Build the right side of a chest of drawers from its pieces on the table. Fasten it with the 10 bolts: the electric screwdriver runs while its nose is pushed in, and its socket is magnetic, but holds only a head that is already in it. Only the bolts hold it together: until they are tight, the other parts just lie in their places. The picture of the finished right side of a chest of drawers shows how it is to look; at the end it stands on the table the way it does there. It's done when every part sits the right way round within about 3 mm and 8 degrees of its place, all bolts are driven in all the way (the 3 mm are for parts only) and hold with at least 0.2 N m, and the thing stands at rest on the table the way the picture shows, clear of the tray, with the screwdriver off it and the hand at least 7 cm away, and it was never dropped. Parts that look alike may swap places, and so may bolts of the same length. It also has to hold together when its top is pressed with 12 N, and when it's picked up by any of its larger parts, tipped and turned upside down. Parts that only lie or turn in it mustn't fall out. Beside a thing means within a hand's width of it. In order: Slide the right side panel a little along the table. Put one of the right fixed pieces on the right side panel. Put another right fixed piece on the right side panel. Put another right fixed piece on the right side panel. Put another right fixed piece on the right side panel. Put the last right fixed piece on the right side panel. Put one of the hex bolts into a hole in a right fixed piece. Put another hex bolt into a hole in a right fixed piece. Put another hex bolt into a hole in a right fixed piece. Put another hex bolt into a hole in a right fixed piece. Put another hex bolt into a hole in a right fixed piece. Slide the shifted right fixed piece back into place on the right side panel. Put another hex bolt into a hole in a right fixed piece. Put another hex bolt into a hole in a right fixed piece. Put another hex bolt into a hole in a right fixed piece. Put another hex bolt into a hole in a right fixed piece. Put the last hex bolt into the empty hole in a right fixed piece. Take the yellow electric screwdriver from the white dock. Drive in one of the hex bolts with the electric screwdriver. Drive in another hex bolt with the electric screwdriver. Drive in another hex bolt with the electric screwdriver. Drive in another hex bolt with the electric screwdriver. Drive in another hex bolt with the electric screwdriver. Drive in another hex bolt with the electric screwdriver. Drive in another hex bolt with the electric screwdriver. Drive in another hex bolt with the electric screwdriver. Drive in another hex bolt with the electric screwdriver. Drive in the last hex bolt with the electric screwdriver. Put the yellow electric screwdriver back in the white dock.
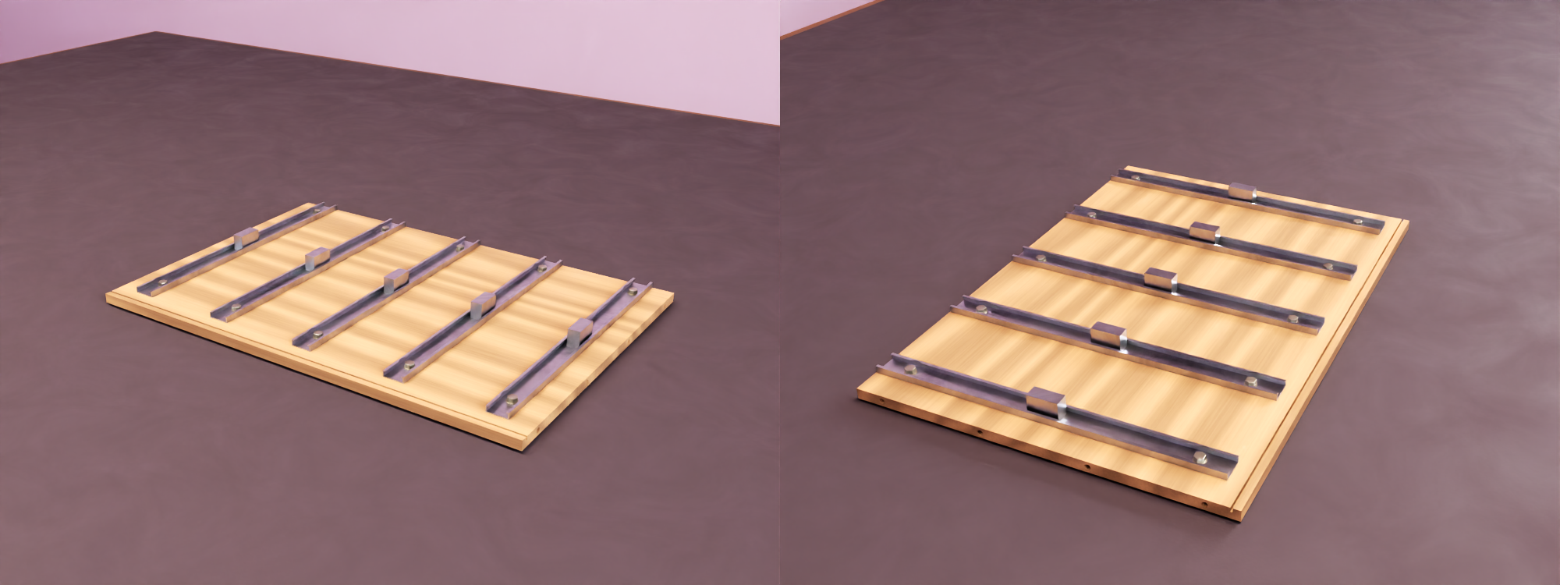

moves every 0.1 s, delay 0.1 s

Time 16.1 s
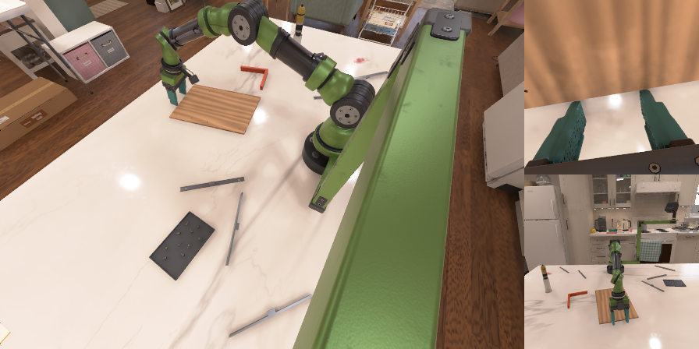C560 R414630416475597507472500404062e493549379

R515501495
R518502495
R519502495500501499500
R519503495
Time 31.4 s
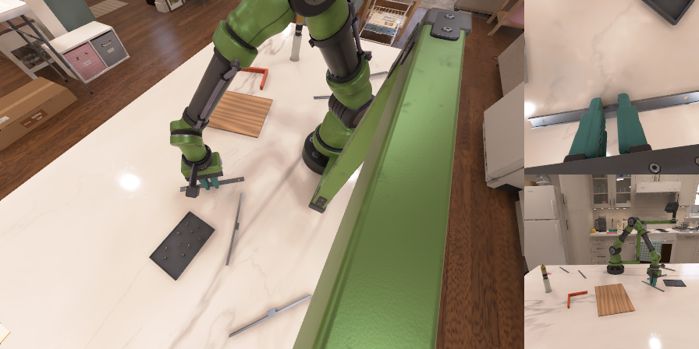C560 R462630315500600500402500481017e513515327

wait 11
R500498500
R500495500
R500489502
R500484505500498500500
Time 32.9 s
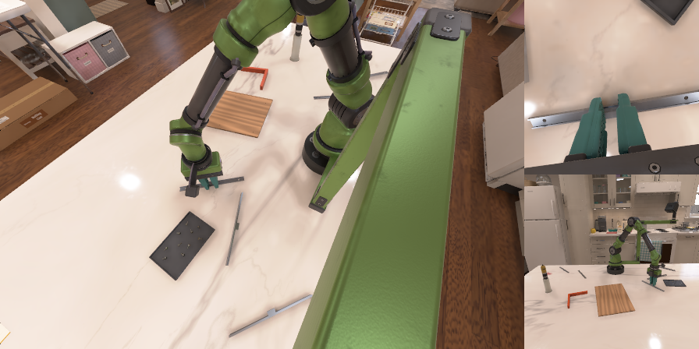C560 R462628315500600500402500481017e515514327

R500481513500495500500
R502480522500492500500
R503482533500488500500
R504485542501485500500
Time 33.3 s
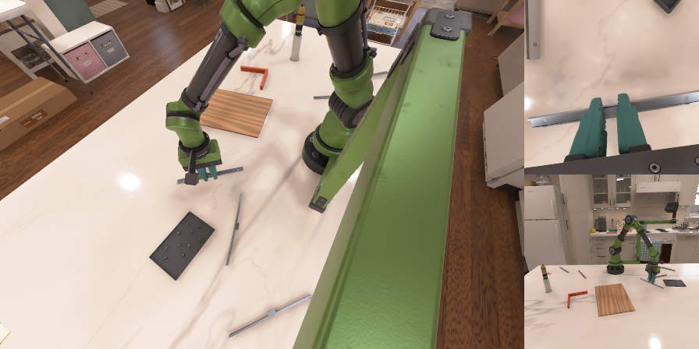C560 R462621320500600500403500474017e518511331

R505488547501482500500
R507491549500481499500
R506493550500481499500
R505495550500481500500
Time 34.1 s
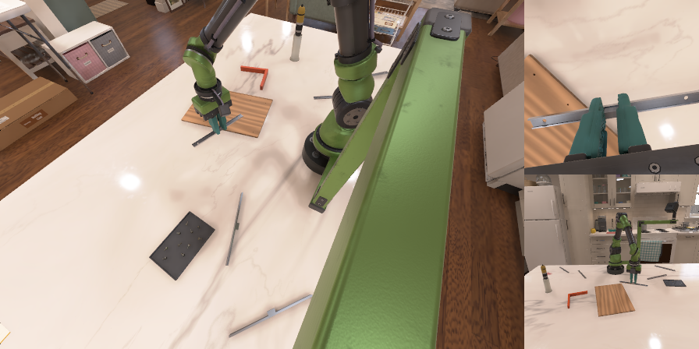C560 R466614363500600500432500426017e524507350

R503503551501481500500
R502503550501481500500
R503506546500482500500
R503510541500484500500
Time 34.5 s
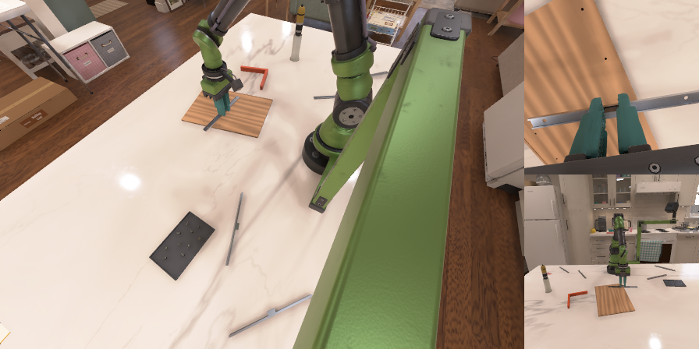C560 R467615382500600500452500412017e522509357

R502512532501487500500
R501512523501491500500
R500510513500495500500
R500506506
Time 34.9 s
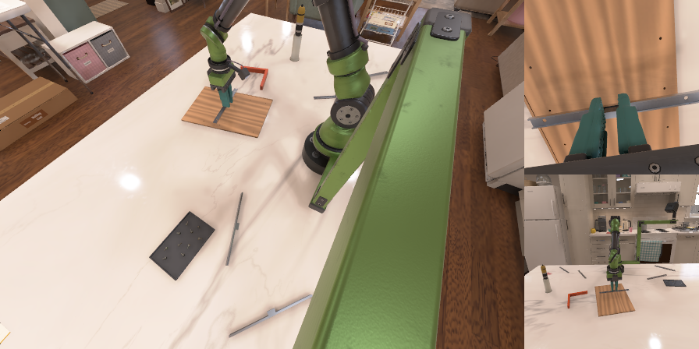C560 R468619396500600500470500405017e519513364

R500503502
hold
hold
hold
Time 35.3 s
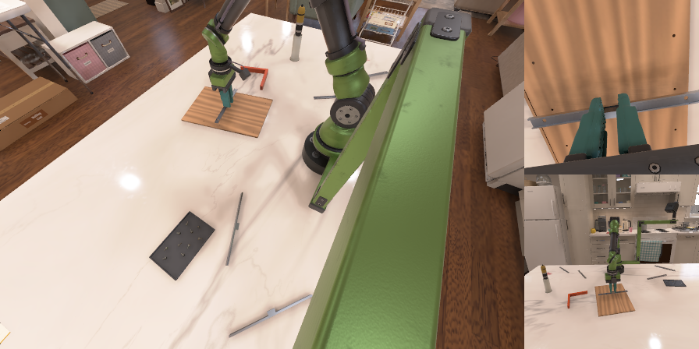C560 R468621398500600500471500404017e518514366

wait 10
R500502499
R499505499
R500510500
R500512502
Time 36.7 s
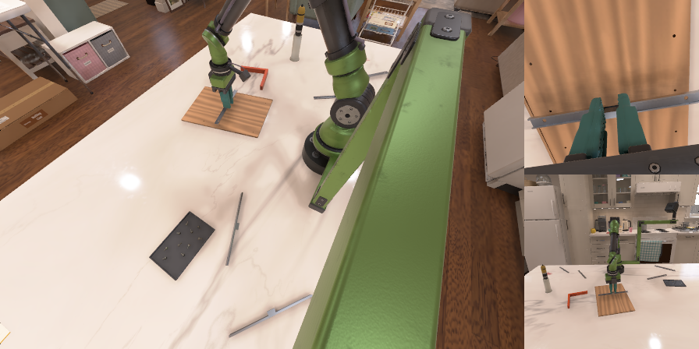C560 R468623398500600500471500404017e517514366

R500512502
R499510502
R500506501
R501503500
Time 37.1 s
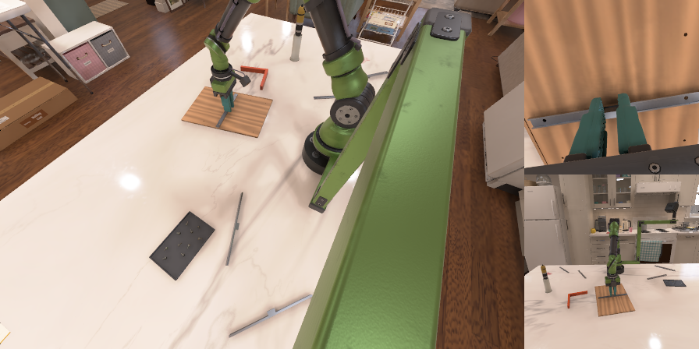C560 R468627398500600500471500404017e515516368

hold
R500500500
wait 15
R500500500500500500517
hold
R500501500
hold
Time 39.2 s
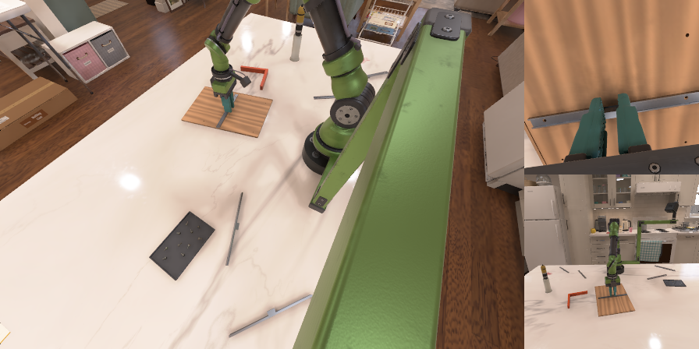C560 R468628398500600500471500404017e515516368

hold
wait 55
R500499499500500500506
R500496499
R503492500
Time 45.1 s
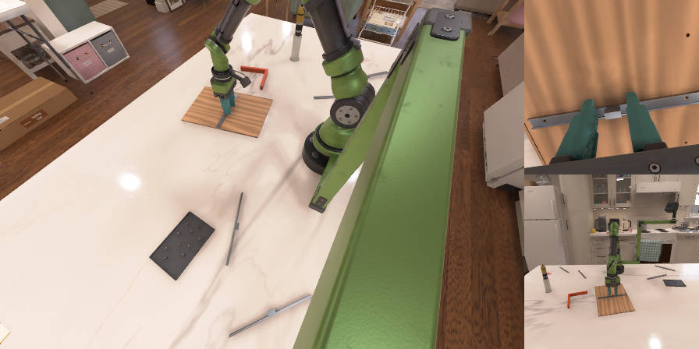C560 R468628398500600500471500404034e515516368

R508487502500502500500
R517484504500506500500
R526481506500509500500
R535481509500511500500
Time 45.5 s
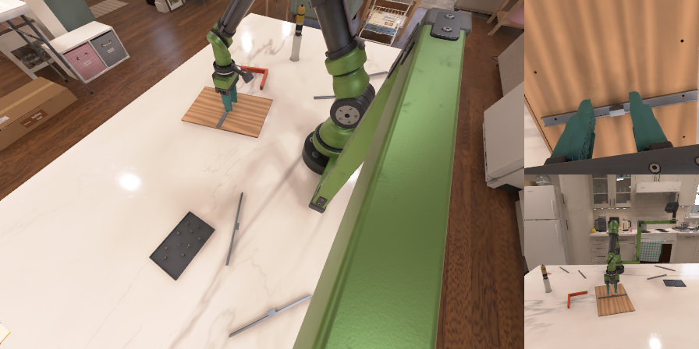C560 R472623399500600500468500405040e519513366

R542483511500513500500
R547486512500515500500
R548488512500516500500
R549490513500516499500
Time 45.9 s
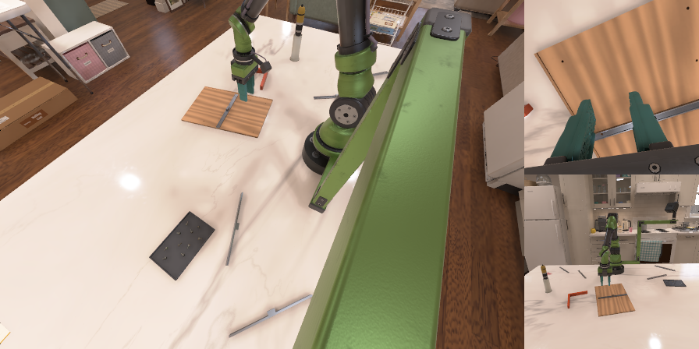C560 R489615403499600500451500413040e531507363

R550492514500515499500
R551493513500515499500
R552493512500516500500
R552494512500516500500
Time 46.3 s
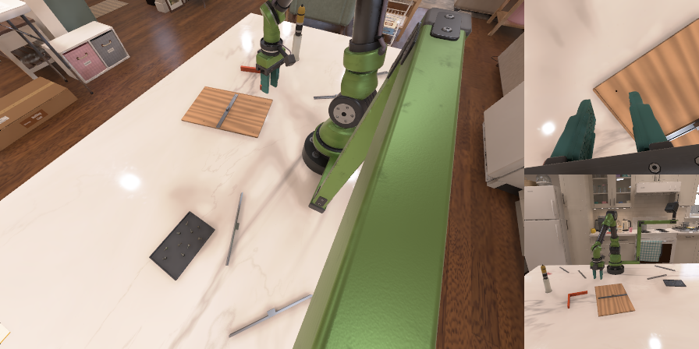C560 R510612409500600501432500427040e542503360

R550496513500515499500
R549498513499515499500
R550500513500516499500
R551501512500516499500
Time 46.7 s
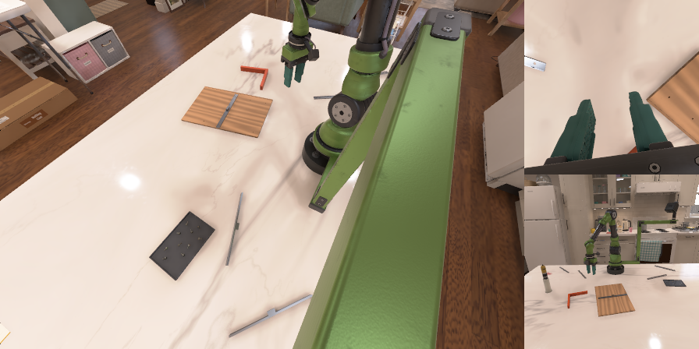C560 R532610414500600500417500444040e548502358

R551502510500515500500
R551504510500515500500
R550505510500516499500
R548506511500515499500
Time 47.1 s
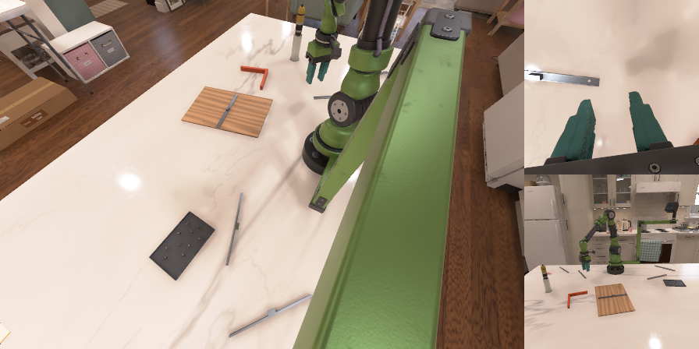C560 R554611419499600500406499465040e551502361

R547508511500514499500
R543509510500513499500
R535508508501511500500
R525507506501507500500
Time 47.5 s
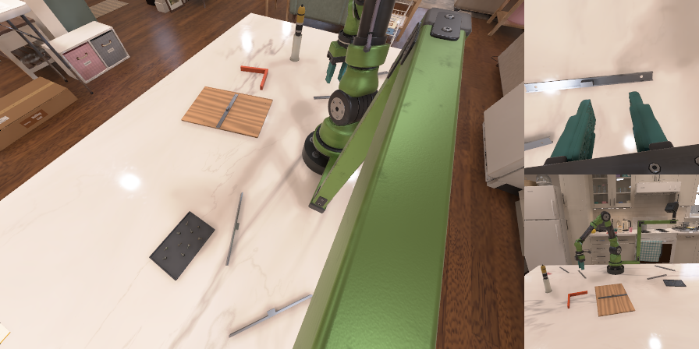C560 R573614423500600500401500486040e551505370

R513506504500503500500
R505504502500501499500
hold
R500501500
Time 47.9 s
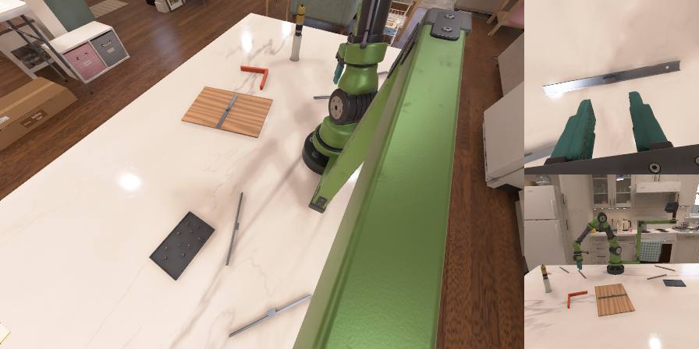C560 R580617425500600500400500493040e552506375

R500500501500500500500
hold
R500500500
hold
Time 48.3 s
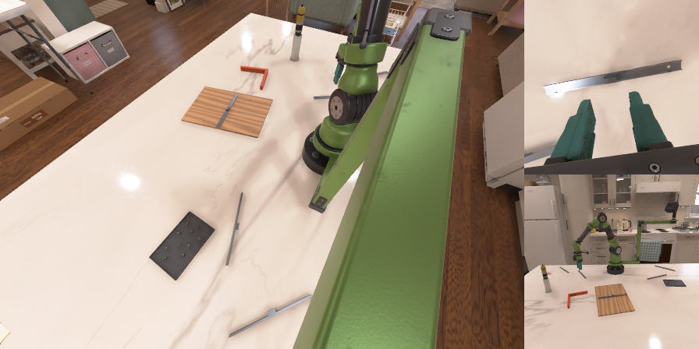C560 R580617425500600500400500493040e552507376

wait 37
R500502499
R500505498
R500510496
R501515493
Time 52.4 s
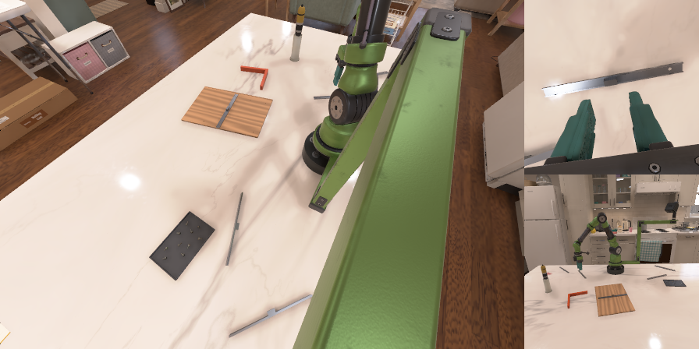C560 R580619424500600500400500493040e552507377

R501519491500499500500
R501520490
R500517491
R500514494
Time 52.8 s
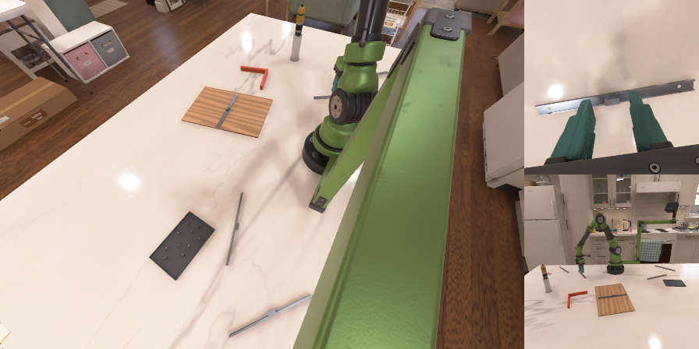C560 R581626421500600500400500492040e553508380

R500510497
R500506500
R500503500
hold
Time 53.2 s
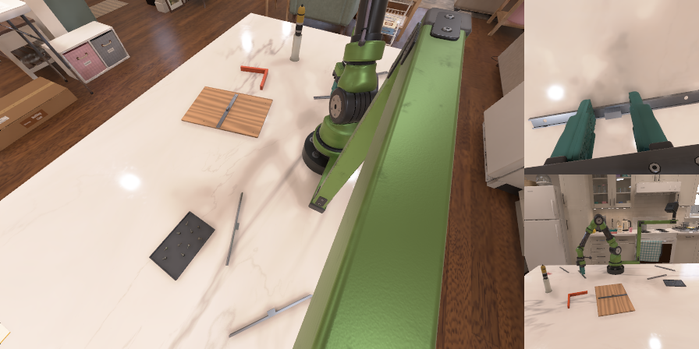C560 R581630420500600500400500492040e554510382

hold
R500500500500500500460
hold
hold
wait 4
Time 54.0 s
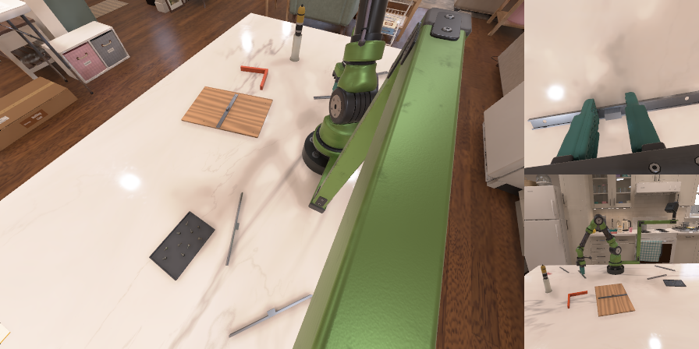C560 R581630420500600500400500492018e554510383

hold
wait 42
R500498500
R500495500
R498490499500499500500
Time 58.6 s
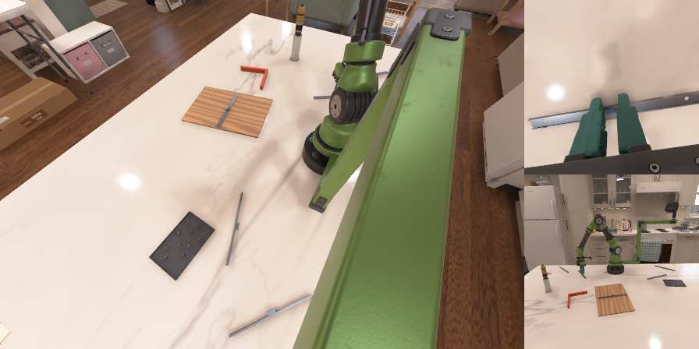C560 R581630420500600500400500492017e554510382

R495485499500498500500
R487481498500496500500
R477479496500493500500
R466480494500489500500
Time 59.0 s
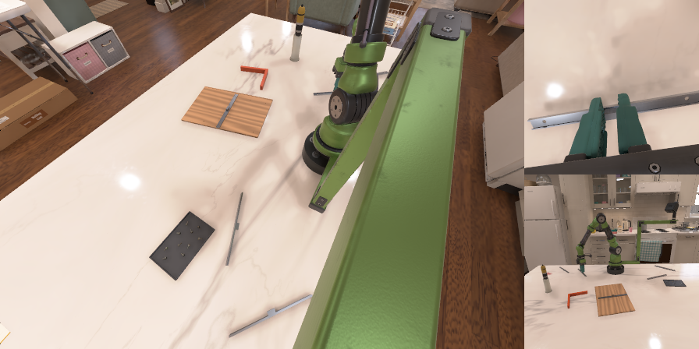C560 R577623419500600500401501487017e552506373

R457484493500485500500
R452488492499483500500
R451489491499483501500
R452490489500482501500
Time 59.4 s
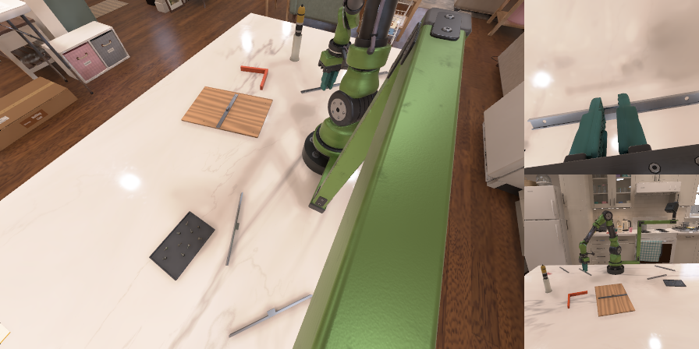C560 R561617416501600500405501469017e551503364

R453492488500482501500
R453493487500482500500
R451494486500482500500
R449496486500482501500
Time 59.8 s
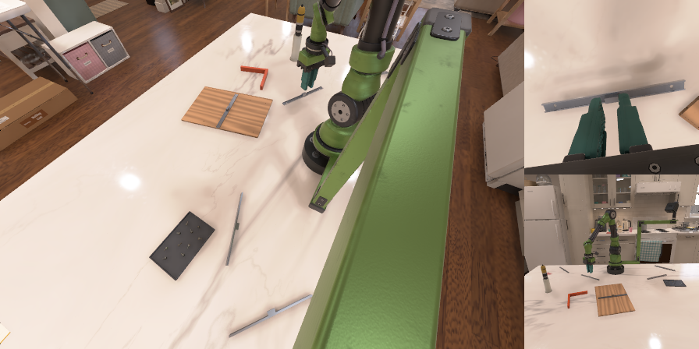C560 R538613410501600501418501442007e550501356

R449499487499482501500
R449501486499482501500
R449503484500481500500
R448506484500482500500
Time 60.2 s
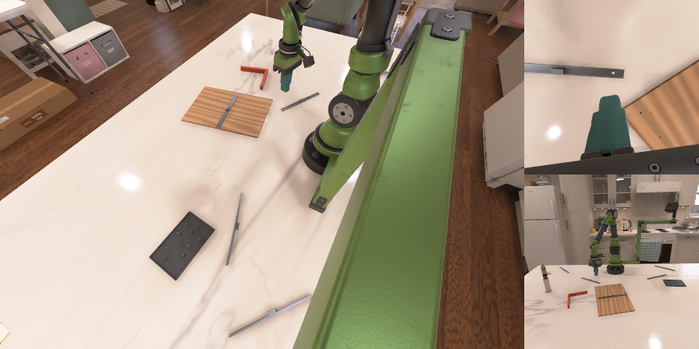C560 R516612404500600500437500422000e545502357

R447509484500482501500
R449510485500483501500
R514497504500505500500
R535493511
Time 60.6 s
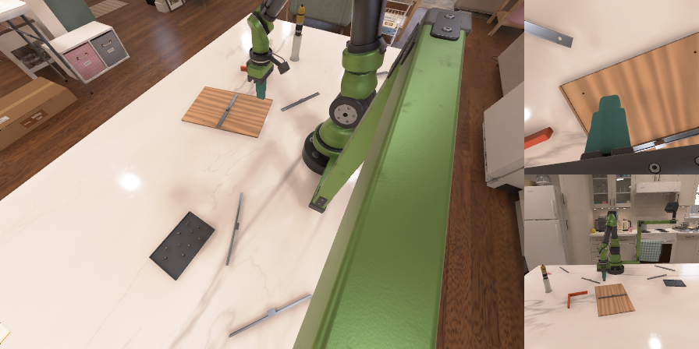C560 R497615398500600500456500410000e537504359

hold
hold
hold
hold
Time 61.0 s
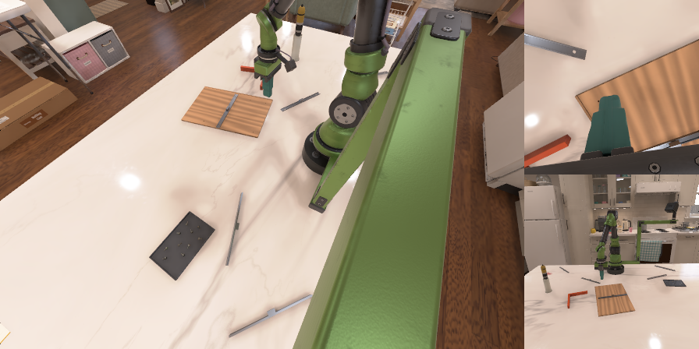C560 R506614401500600500447500415000e541503358

hold
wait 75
R501500501500500499540
R505499503499502498500
R510498506498505497500
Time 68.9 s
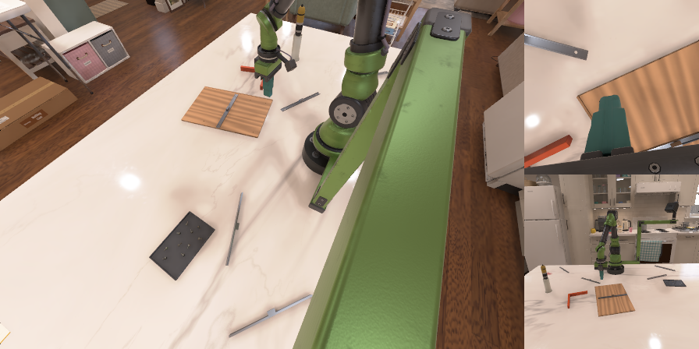C560 R507613402502600500446501416003e541503358

R519498511496508495500
R527499516494512493500
R535500521493515491500
R539503523491517490500
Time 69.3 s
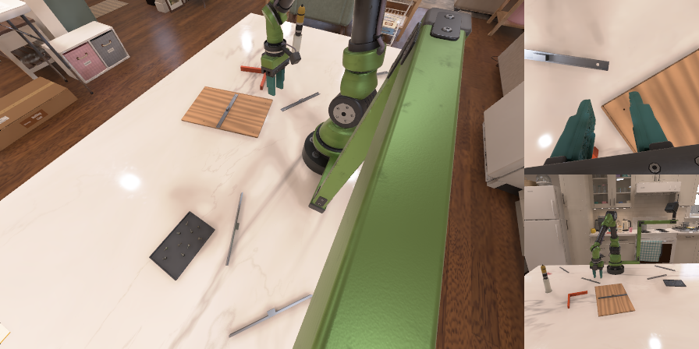C560 R515613407509599492435500424040e540504361

R541507524491517491500
R539510523491516492500
R531510518493512494500
R522509513495508496500
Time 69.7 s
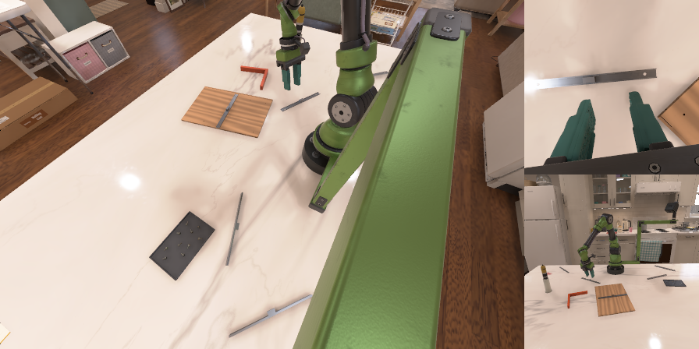C560 R533616418518595475418500443040e535510376

R512507508497505498500
R505506504
R502503501
hold
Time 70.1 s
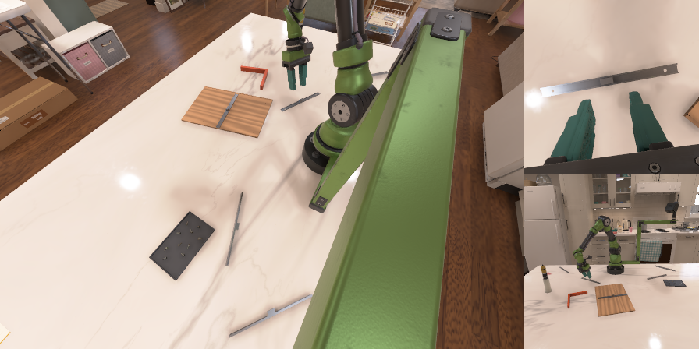C560 R537619420518594471416500446040e534512380

hold
hold
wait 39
R500501499501500500500
R501502498502500501500
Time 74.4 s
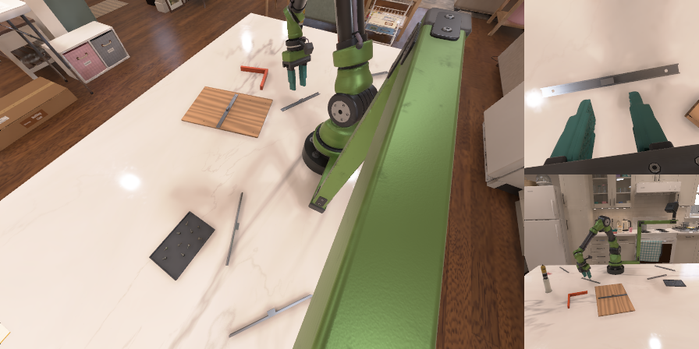C560 R537619420518594472416500446040e534512380

R503504496505500503500
R506506494507500505500
R507508494508500505500
R508509494509500505500
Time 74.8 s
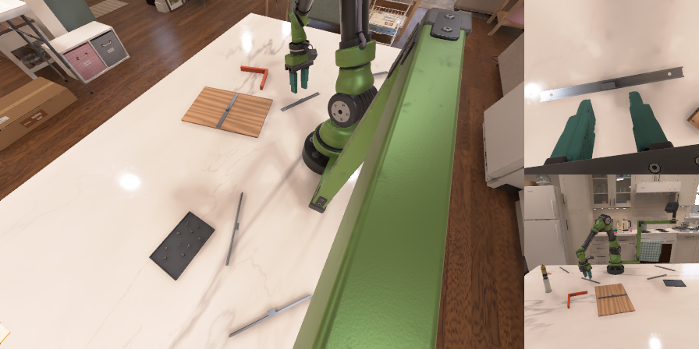C560 R539622417513597481416500446040e537509376

R507509493509500506500
R506509491509500506500
R506509492509500506500
R506509494508500505500
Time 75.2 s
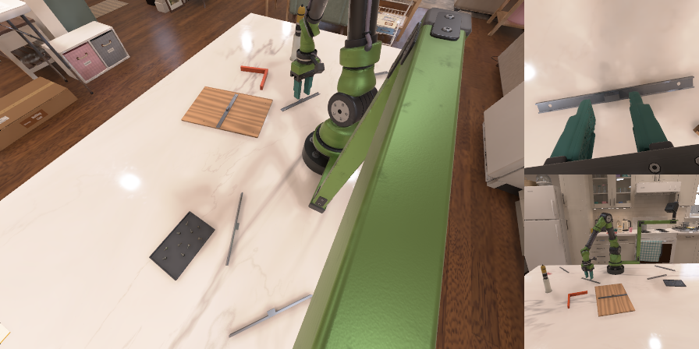C560 R542626414504600494416500446040e542506371

R505509495506500504500
R503509496504500502500
R501507498
R500505499
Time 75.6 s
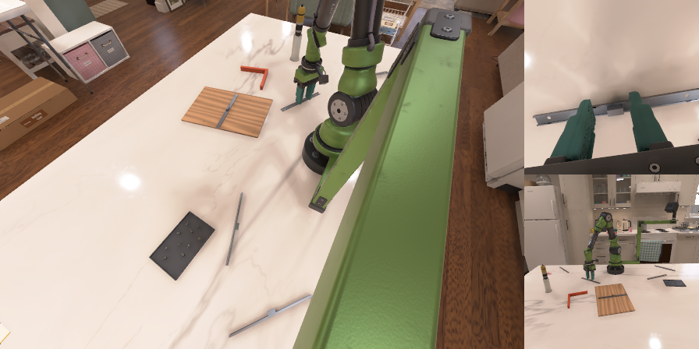C560 R543629413501600500416501446040e544506371

R500503500
hold
hold
R500500500500500501460
hold
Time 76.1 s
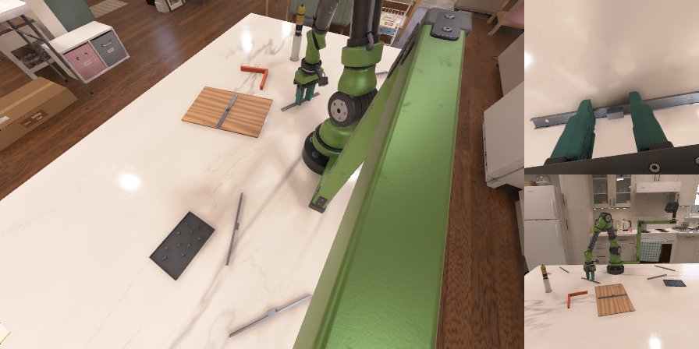C560 R543630413501600500416501446040e544506372

R500500500500500500500
hold
R500500500
hold
